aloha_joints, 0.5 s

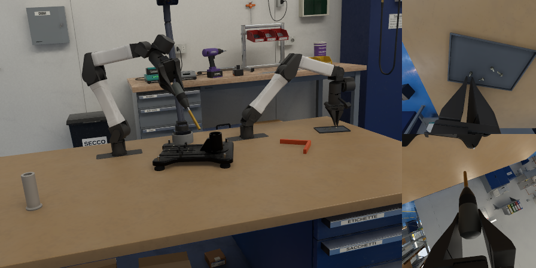R joints 61 -20 102 45 126 38, 286 -54 1046, 83 29 -48, -20 95 23, 37. L joints -88 44 65 70 95 78, 107 748 785, -8 2 -100, -25 -97 0, 8. Camera 1686 -300 1251, -94 22 -26, 24 97 -6
[-1.532, 0.766, 1.135, 1.220, 1.652, 1.353, 0.10, 1.062, -0.357, 1.777, 0.782, 2.192, 0.664, 0.50]

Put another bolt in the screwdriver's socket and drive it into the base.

[-1.535, 0.766, 1.149, 1.202, 1.652, 1.353, 0.10, 1.062, -0.357, 1.778, 0.782, 2.192, 0.664, 0.36]
